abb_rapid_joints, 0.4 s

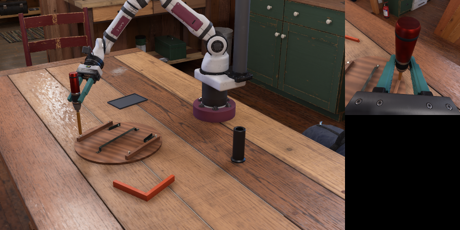R joints 25 42 99 71 58 33, 543 -54 929, 67 53 -52, 61 -79 -1, 30. Camera 964 1347 1509, -45 -79 -41, -86 50 -2
MoveAbsJ [25.5,41.6,99.3,71.4,58.4,32.8], vmax, fine, tool0;
g_MoveTo 30.4;

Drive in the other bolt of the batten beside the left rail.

MoveAbsJ [25.2,42.3,99.4,72.3,58.1,31.7], vmax, fine, tool0;
g_MoveTo 0.0;
